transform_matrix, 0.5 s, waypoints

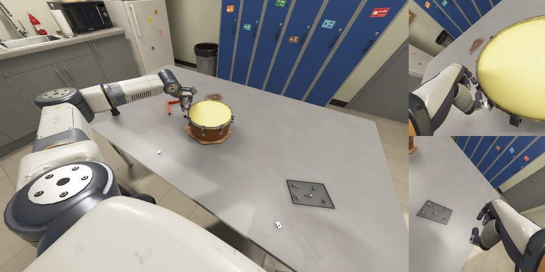R 471 -338 264, 1 -1 -100, 97 26 1, 11, tips 17 29 107, 17 66 108, 7 43 74, -10 40 66, -21 39 60. L 586 447 110, 0 0 -100, -98 -17 0, 11, tips 17 -28 106, 18 -65 108, 6 -44 70, -10 -41 63, -22 -40 56. Base. Head 32 48. Camera 117 42 560, 57 36 -74, 54 -84 0
right matrix: -0.255 0.967 0.010 0.471 0.967 0.255 -0.012 -0.338 -0.014 0.007 -1.000 0.264; gripper: 0.011; thumb: 0.017 0.029 0.107; index: 0.017 0.066 0.108; middle: 0.007 0.043 0.074; ring: -0.010 0.040 0.066; little: -0.021 0.039 0.060
left matrix: 0.174 -0.985 -0.005 0.586 -0.985 -0.174 0.000 0.447 -0.001 0.004 -1.000 0.110; gripper: 0.011; thumb: 0.017 -0.028 0.106; index: 0.018 -0.065 0.108; middle: 0.006 -0.044 0.070; ring: -0.010 -0.041 0.063; little: -0.022 -0.040 0.056
base: 0.000 0.000 0.000
head: 0.566 0.831

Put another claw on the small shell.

right thumb: 0.017 0.028 0.106; index: 0.017 0.065 0.108; ring: -0.010 0.040 0.065
left matrix: 0.165 -0.986 -0.005 0.585 -0.986 -0.165 0.001 0.448 -0.001 0.004 -1.000 0.119; gripper: 0.014; thumb: 0.018 -0.026 0.107; index: 0.018 -0.067 0.108; middle: 0.006 -0.044 0.074; ring: -0.010 -0.040 0.066; little: -0.021 -0.039 0.059
